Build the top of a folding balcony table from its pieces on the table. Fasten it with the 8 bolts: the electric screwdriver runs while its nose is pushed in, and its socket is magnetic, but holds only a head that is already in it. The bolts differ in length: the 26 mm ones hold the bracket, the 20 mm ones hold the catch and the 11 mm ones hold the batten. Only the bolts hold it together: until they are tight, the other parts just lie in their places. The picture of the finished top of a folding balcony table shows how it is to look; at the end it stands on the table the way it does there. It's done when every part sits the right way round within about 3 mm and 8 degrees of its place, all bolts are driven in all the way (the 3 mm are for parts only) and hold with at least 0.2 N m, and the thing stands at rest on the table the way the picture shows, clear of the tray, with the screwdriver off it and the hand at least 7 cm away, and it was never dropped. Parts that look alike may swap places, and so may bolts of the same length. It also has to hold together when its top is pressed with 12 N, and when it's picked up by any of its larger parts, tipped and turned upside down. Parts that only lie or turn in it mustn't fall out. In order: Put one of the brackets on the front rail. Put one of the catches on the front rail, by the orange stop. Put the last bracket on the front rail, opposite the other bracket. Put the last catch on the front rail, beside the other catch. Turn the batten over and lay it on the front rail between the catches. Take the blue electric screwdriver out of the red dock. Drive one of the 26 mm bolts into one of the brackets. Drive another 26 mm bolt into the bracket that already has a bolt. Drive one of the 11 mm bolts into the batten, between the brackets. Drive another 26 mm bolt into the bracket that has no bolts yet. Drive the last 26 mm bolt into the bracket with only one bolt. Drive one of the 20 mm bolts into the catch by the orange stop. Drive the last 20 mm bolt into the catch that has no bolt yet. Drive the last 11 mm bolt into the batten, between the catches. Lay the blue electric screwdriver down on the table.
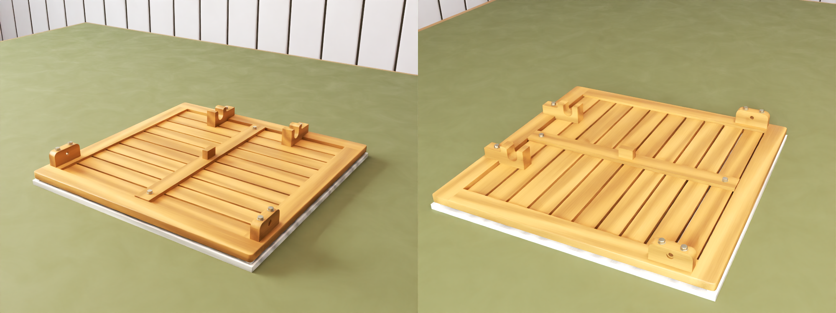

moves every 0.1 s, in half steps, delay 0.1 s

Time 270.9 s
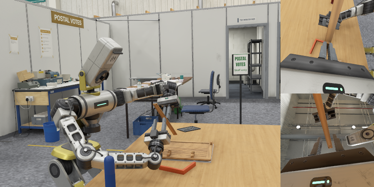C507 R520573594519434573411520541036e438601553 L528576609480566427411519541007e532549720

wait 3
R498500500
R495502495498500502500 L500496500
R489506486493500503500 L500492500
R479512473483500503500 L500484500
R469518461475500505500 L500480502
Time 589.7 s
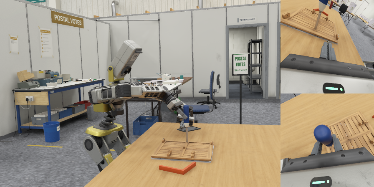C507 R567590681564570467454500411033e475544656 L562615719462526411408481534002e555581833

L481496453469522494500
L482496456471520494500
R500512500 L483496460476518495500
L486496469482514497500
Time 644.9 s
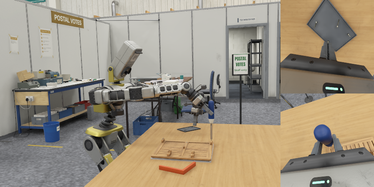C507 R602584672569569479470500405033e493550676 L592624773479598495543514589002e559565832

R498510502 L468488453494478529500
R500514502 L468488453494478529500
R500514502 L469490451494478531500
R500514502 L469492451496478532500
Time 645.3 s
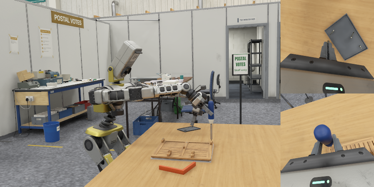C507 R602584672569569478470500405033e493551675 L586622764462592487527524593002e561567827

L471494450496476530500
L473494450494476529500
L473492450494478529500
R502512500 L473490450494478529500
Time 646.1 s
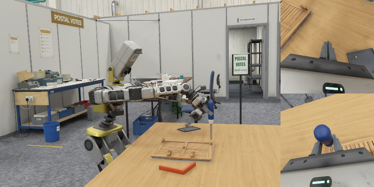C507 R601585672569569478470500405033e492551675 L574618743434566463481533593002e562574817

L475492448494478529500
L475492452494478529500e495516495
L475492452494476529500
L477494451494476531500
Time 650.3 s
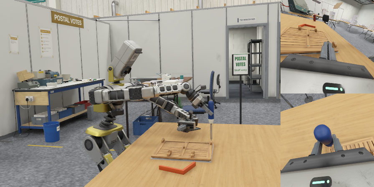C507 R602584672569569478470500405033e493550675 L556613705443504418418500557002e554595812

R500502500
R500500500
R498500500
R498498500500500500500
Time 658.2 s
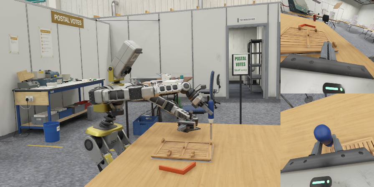C507 R601583672569569478470500405033e492550675 L556613705443504418418500557002e554595812

hold
hold
R500498502
hold
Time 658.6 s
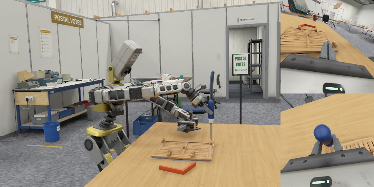C507 R602583672569569478470500405033e493550676 L556613705443504418418500557002e554595812

hold
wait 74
R502500502
R502502502
R500504502
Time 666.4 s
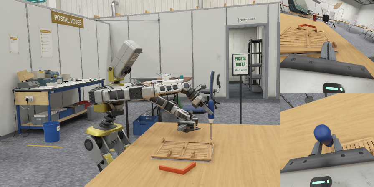C507 R602583672569569478470500405033e493550676 L556613705443504418418500557002e554595812

R498506500
R498508500
R498512500
R498514502
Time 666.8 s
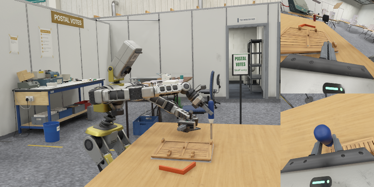C507 R602584673569569478470500405033e493550676 L556613705443504418418500557002e554595812

R500514502
hold
R502512502
hold
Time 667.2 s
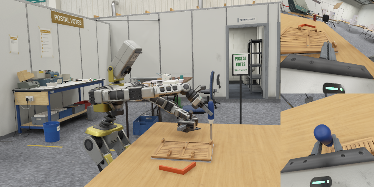C507 R602584673569569478470500405033e493550675 L556613705443504418418500557002e554595812

R500512502
R498512502
hold
R498512500
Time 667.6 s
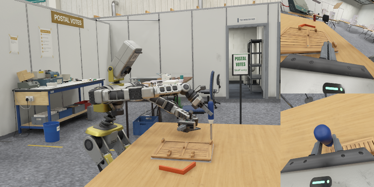C507 R602585673569569478470499405033e492550675 L556613705443504418418500557002e554595812

R498512498
hold
R500512498
R500512498
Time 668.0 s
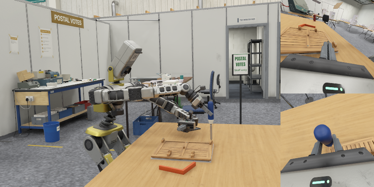C507 R601585672570568478470500405033e492551674 L556613705443504418418500557002e554595812

R500512498
R502512498
hold
R502512500
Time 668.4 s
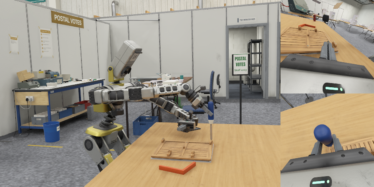C507 R602585672569569479470500405033e492551675 L556613705443504418418501557002e554595812

hold
hold
R500512500
hold
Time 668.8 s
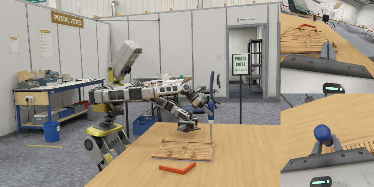C507 R602585672569569478470500405033e493551675 L556613705443504418418500557002e554595812

R500512500
hold
hold
hold
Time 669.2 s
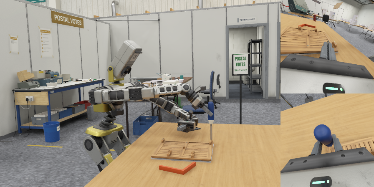C507 R602585672569569478470500405033e492551675 L556613705443504418418500557002e554595812

hold
hold
hold
hold
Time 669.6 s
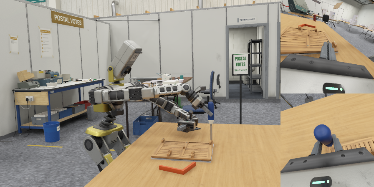C507 R602585672569569478470500405033e492551675 L556613705443504418418500557002e554595812

hold
R500508500
R500506500
R502502500
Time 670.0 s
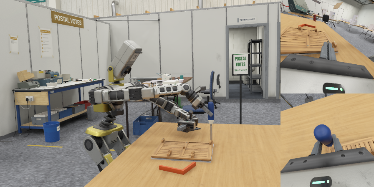C507 R602585672569569478470500405033e492551675 L556613705443504418418500557002e554595812

R502500500
R502500500
R502500500
hold
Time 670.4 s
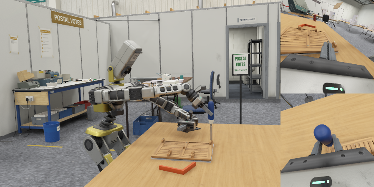C507 R602585672569569478470500405033e493550676 L556613705443504418418500557002e554595812

hold
hold
hold
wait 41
R497500504498500498500
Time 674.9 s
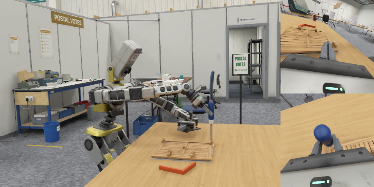C507 R602585672569569478470500405033e493550676 L556613705443504418418500557002e554595812

R495502507494500497500
R493502515489500496500
R490502522481500492500
R486506530474500489500
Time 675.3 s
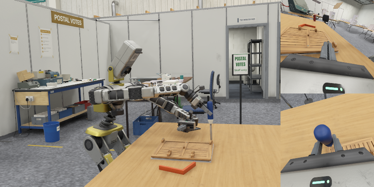C507 R601585675571566474470495405033e492550674 L556613705443504418418500557002e554595812

R483508535472500488500
R483510533472500488500
R484510529475500491500
R490506522483500495500
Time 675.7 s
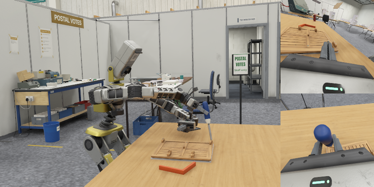C507 R597586682576552462469478407033e491548673 L556613705443504418418500557002e554595812

R493502513490502498500
R497496506496502499500
R500490502
R500478502
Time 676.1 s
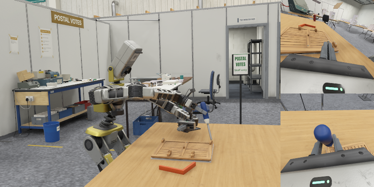C507 R596586685577548458468473409033e491548674 L556613705443504418418500557002e554595812

R495464505502500500500
R479454512508500502500
R461448521513502505500
R441446531519504506500
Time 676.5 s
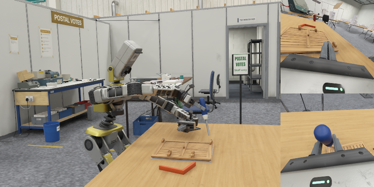C507 R593579687576551460468476408033e490544673 L556613705443504418418500557002e554595812

R423448540523504507500e470470468
R416456545525504509500
R416464547524502511500
R416474547520500510500
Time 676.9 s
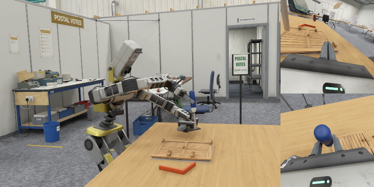C507 R577569695572561467466490406033e484538667 L556613705443504418418500557002e554595812

R416478543517500507500
R428490535513500507500
R448500527509500504500
R470508517
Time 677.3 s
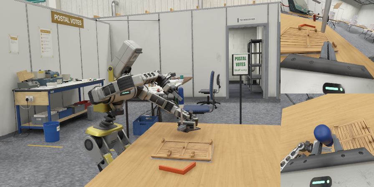C507 R560566704569568475467499406033e478534661 L556613705443504418418500557002e554595812

R486508509
hold
hold
hold
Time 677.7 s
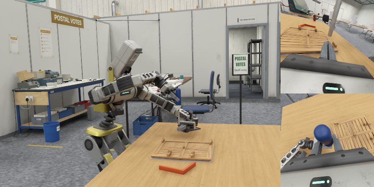C507 R559567705568569476467500406033e477534661 L556613705443504418418500557002e554595812

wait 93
R500500500
R500504500
R500506500
R500508500
R500508502
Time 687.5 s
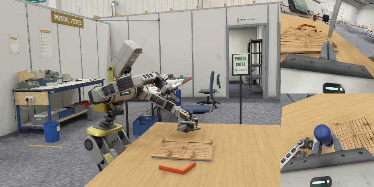C507 R559568705568569476467500406033e478534661 L556613705443504418418500557002e554595812

R500510502
R500510502
R498510500
R498508500
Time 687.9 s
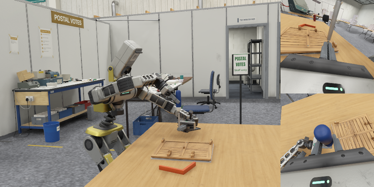C507 R559570705568569476467500406033e478535661 L556613705443504418418500557002e554595812

R498508500
R498510502
R498510502
R498512502
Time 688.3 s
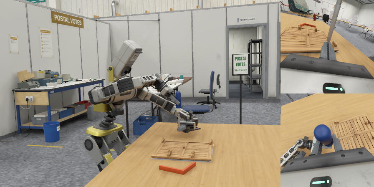C507 R559572705569568476467500406033e478536661 L556614705443505418418500557002e554595812

R498512502 L500492500498500502500
R498512502
R498510500
hold
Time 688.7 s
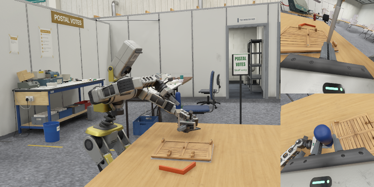C507 R558573705569568475467500406033e478537661 L556614705443504418418500557003e554595812

hold
hold
R500504500 L500496498
R500502500
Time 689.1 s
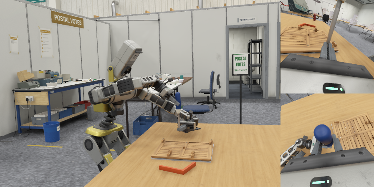C507 R558573705569568476467500406033e478537660 L556614705443504418418500557003e554595812

R500500500
R500500500
R500500500
R500500500
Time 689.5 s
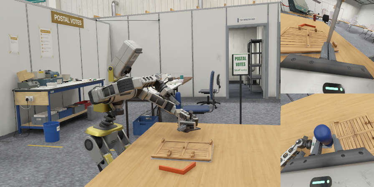C507 R558573705569568475467500406033e478537661 L556614705443504418418500557001e554595812

hold
hold
L500498500500500500508
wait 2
L498498500500500500490
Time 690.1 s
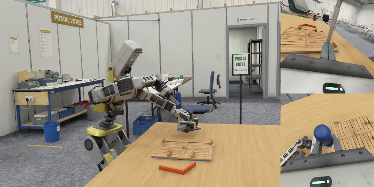C507 R558572705569568476467500406033e478536661 L556614705443504418418500557001e554595812

hold
L500498502498500502508
hold
L500498500
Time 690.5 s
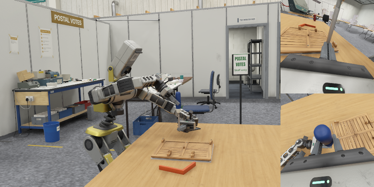C507 R558572705569569476467500406033e478536661 L556614705443504418418500557002e554595812

L498498500500500500500
hold
L500496500
hold
hold
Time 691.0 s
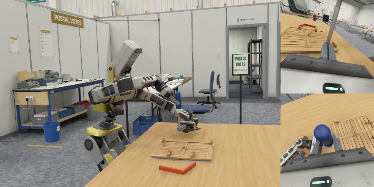C507 R558572705569569476467500406033e478536661 L556614705443504418418500557002e554595812

hold
hold
L500498500
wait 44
L500498500500500500514
L500498500500500500510
hold
hold
hold
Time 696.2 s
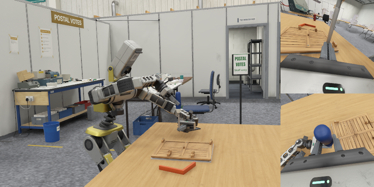C507 R558573705569569476467500406033e478536661 L556614705443504418418500557002e554595812

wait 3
R500498500 L500498502
R500496502 L501500504
R502490500 L506500509
R502482500 L511500516
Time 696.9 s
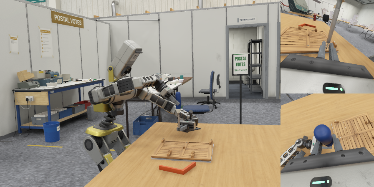C507 R558572705568569476467500406033e478536661 L556613705443504418418500557012e554595812

R505474495 L516500523500502498497
R513474486 L515500529499504496500e508486512
R528476471 L514500531500508490500
R543480455 L510502533501514482500
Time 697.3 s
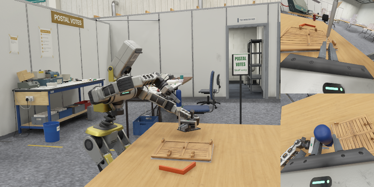C507 R561568703568569476467500406033e478535661 L559613711441505419419502559008e555592815

R558486444 L508502532503520476500
R570494436 L505502536503522472500
R577500431 L505502538504524470500
R577506431 L505502538504524470500
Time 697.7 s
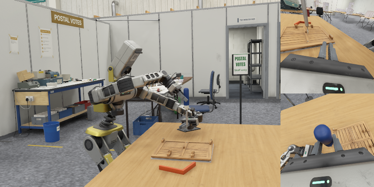C507 R572566693568569476467500406033e478536661 L561614717434516427428513568008e557589815

R577508429 L506502534504524470500
R579510430 L508504534504524470500
R574514435 L507504536504526470500
R561524447 L507504538504526470500
